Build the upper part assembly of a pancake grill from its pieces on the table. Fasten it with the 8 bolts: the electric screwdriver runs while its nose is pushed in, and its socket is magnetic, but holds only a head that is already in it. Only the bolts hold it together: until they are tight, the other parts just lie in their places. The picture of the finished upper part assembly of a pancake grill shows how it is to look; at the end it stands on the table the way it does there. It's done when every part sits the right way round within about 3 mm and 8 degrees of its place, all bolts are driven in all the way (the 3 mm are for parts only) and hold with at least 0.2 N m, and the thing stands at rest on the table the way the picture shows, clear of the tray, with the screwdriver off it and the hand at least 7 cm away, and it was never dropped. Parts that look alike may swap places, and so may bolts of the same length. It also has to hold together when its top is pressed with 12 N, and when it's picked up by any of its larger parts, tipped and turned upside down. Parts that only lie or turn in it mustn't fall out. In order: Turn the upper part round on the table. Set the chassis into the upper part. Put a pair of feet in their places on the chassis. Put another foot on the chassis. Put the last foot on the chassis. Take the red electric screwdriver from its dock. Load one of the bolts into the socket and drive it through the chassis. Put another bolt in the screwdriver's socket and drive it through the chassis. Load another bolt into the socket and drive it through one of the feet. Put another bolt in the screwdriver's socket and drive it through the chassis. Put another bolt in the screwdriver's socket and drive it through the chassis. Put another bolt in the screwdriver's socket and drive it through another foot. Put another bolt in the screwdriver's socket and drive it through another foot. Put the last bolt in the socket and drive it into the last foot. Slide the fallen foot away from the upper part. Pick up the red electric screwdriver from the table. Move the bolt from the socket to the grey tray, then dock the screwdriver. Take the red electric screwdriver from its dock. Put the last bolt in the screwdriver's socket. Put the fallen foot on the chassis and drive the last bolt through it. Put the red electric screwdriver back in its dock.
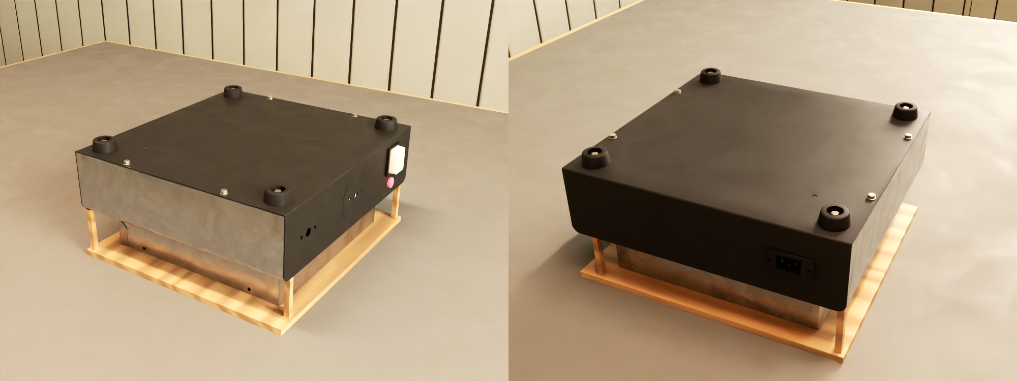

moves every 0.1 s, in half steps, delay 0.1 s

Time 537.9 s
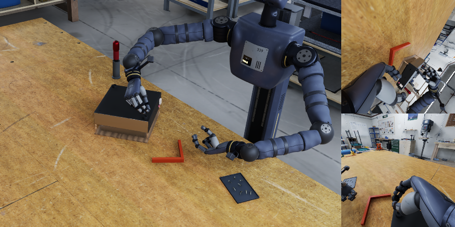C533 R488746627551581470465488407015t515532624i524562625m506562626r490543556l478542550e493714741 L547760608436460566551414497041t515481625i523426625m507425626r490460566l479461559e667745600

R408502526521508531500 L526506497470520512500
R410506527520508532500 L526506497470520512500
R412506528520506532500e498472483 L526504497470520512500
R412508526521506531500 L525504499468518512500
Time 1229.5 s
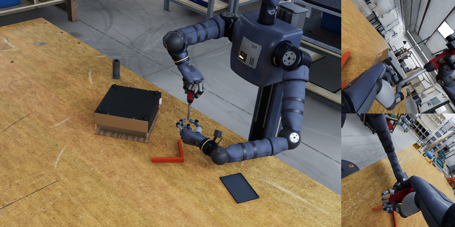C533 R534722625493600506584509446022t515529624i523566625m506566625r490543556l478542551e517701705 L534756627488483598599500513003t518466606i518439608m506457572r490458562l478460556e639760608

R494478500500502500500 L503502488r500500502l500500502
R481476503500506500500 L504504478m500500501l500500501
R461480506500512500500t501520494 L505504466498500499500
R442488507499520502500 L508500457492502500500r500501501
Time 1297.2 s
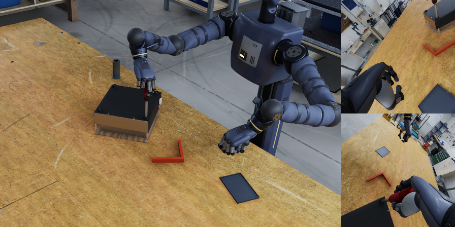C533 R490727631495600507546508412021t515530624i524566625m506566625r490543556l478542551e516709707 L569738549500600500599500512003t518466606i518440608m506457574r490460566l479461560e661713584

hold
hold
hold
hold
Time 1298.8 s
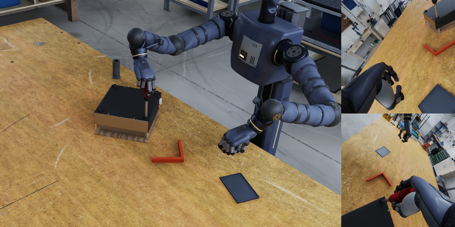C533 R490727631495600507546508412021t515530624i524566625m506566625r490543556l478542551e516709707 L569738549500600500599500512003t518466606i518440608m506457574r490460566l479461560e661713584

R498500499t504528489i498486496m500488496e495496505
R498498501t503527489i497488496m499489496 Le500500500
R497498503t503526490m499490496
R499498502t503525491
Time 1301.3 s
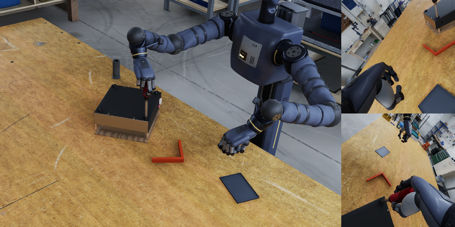C533 R489726631495600507546509411022t516529624i523566625m507566625r490543556l478542551e516708708 L569738549500600500599500512003t518466606i518440608m506457574r490460566l479461560e661713584

hold
hold
hold
hold
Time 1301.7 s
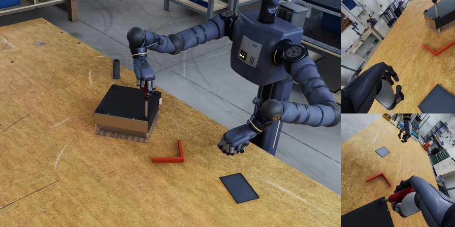C533 R489726631495600507546509411022t516529624i523566625m507566625r490543556l478542551e516708708 L569738549500600500599500512003t518466606i518440608m506457574r490460566l479461560e661713584

hold
hold
hold
hold
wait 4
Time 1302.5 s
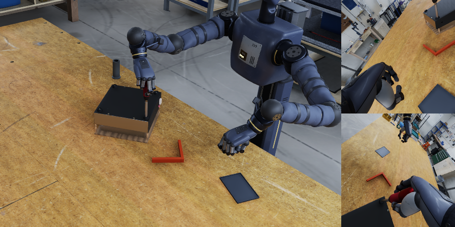C533 R489726631495600507546509411022t516529624i523566625m507566625r490543556l478542551e516708708 L569738549500600500599500512003t518466606i518440608m506457574r490460566l479461560e661713584

hold
hold
hold
hold
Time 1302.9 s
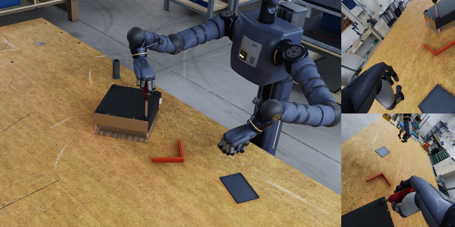C533 R489726631495600507546509411022t516529624i523566625m507566625r490543556l478542551e516708708 L569738549500600500599500512003t518466606i518440608m506457574r490460566l479461560e661713584

hold
hold
hold
hold
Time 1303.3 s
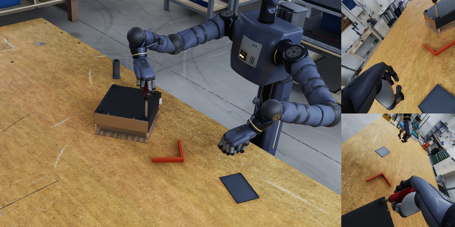C533 R489726631495600507546509411022t516529624i523566625m507566625r490543556l478542551e516708708 L569738549500600500599500512003t518466606i518440608m506457574r490460566l479461560e661713584

hold
hold
hold
hold
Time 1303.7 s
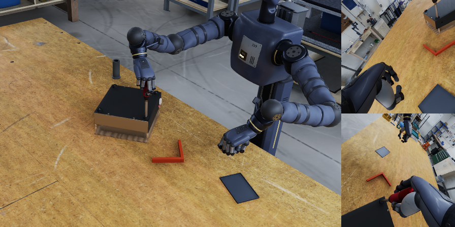C533 R489726631495600507546509411022t516529624i523566625m507566625r490543556l478542551e516708708 L569738549500600500599500512003t518466606i518440608m506457574r490460566l479461560e661713584

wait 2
Ri499490497
Rt502522492
Rm499491496
hold
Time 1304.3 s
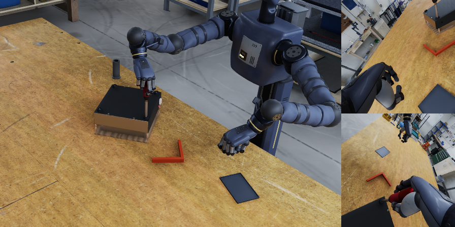C533 R489726631495600507546509411022t516529624i524566625m507566625r490543556l478542551e516708708 L569738549500600500599500512003t518466606i518440608m506457574r490460566l479461560e661713584

hold
hold
hold
hold
Rm500491497
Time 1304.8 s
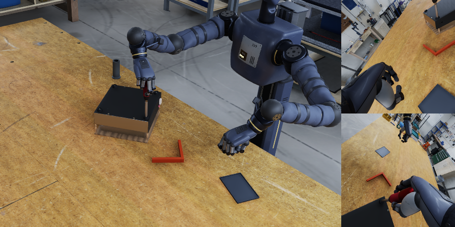C533 R489726631495600507546509411022t516529624i524566625m506566625r490543556l478542551e516708708 L569738549500600500599500512003t518466606i518440608m506457574r490460566l479461560e661713584

hold
hold
hold
hold
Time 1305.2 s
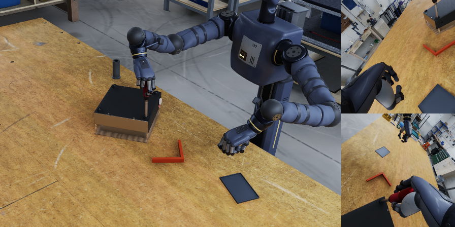C533 R489726631495600507546509411022t516529624i524566625m506566625r490543556l478542551e516708708 L569738549500600500599500512003t518466606i518440608m506457574r490460566l479461560e661713584

hold
hold
hold
hold
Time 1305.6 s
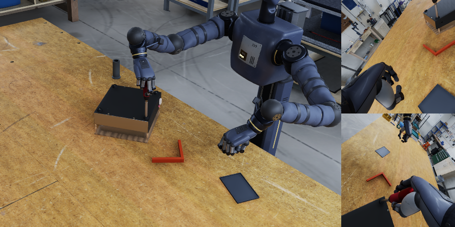C533 R489726631495600507546509411022t516529624i524566625m506566625r490543556l478542551e516708708 L569738549500600500599500512003t518466606i518440608m506457574r490460566l479461560e661713584

hold
hold
hold
hold
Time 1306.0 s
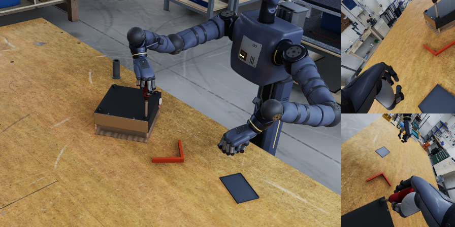C533 R489726631495600507546509411022t516529624i524566625m506566625r490543556l478542551e516708708 L569738549500600500599500512003t518466606i518440608m506457574r490460566l479461560e661713584

hold
hold
hold
hold
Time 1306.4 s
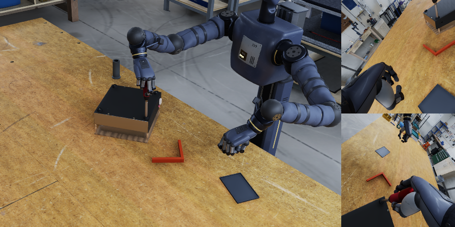C533 R489726631495600507546509411022t516529624i524566625m506566625r490543556l478542551e516708708 L569738549500600500599500512003t518466606i518440608m506457574r490460566l479461560e661713584

hold
hold
hold
hold
R498500501
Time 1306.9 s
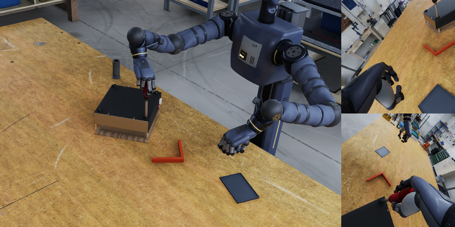C533 R489726631495600507546509411022t516529624i524566625m506566625r490543556l478542551e516708708 L569738549500600500599500512003t518466606i518440608m506457574r490460566l479461560e661713584

R495498503
Ri498489497
hold
hold
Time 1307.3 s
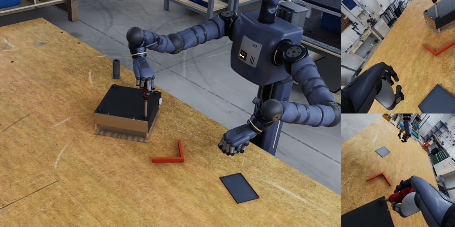C533 R489726631495600507546509411022t516529624i524566625m506566625r490543556l478542551e516707708 L569738549500600500599500512003t518466606i518440608m506457574r490460566l479461560e661713584

hold
hold
hold
hold
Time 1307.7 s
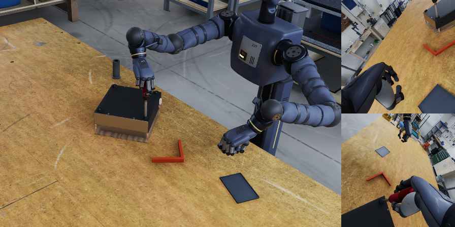C533 R489726631495600507546509411022t516529624i524566625m506566625r490543556l478542551e516707708 L569738549500600500599500512003t518466606i518440608m506457574r490460566l479461560e661713584

hold
R502498501
R505498497
R507498496
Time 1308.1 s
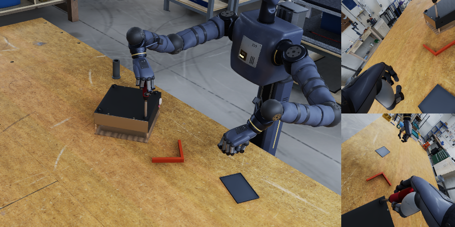C533 R489726631495600507546509411022t516529624i524566625m506566625r490543556l478542551e516708708 L569738549500600500599500512003t518466606i518440608m506457574r490460566l479461560e661713584

hold
hold
R502498501
hold
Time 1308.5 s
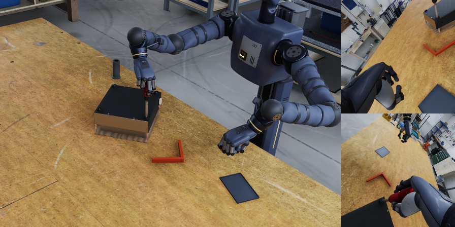C533 R490726631495600507546509411022t516529624i524566625m506566625r490543556l478542551e516708708 L569738549500600500599500512003t518466606i518440608m506457574r490460566l479461560e661713584

hold
hold
hold
hold
hold
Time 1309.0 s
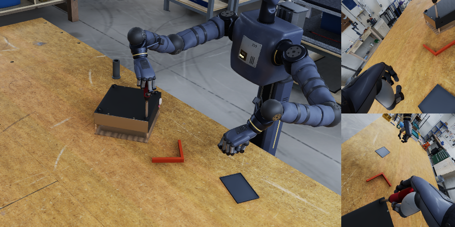C533 R490726631495600507546509411022t516529624i524566625m506566625r490543556l478542551e516708708 L569738549500600500599500512003t518466606i518440608m506457574r490460566l479461560e661713584

hold
hold
hold
hold
hold
